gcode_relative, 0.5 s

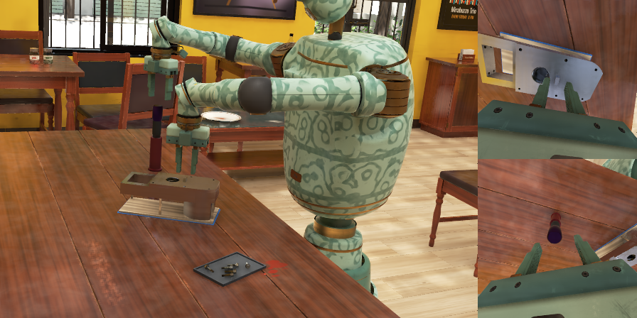R 405 -499 1021, 0 0 -100, -48 88 0, 64. L 441 -112 892, 0 0 -100, -85 52 0, 30. Base. Camera 1017 1432 1423, -41 -87 -29, -91 41 8

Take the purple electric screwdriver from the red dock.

T1 G91 G1 X-1.8 Y-5.5 Z-3.2 A-0.1 B0.0 C1.2 S64.2
